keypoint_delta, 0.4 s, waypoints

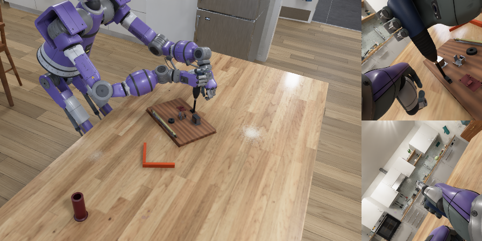R 189 721 1295, 91 -8 41, 41 -2 -91, 0, tips 66 95 80, 22 46 82, 5 43 80, -11 40 78. L 193 885 1328, 0 100 0, -43 0 90, 1, tips 17 -35 106, 18 -59 108, 7 -43 74, -10 -40 66. Base. Camera 1717, 5 62 79, 100 -8 0

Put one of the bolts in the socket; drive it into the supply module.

R501502498498500504498500504t499501500i500502496m500501495r500500496 L500500500498500504502500496t500500500i500500500m500500499r500500500 B500500500
